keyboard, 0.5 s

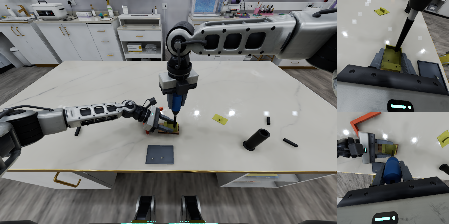R 30 290 302, 0 100 0, 95 0 31, 37. L 11 445 312, 87 50 -6, -7 0 -100, 46. Base. Head 0 48. Camera 1237, 0 74 67, 100 0 0

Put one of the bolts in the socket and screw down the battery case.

R> d1 f2 s1 x10 L> d1 f6 x10
